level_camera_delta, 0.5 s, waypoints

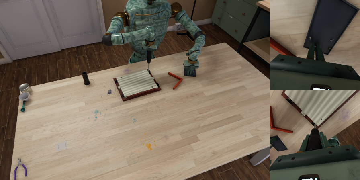R 97 859 1115, 0 100 0, -98 0 20, 33. L 427 1015 1091, 0 100 0, 100 0 -2, 6. Base. Camera 1030, -1 74 67, 100 1 0

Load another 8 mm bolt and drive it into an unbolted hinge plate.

R500506501500500500467 L500501500500500500494 B500500500
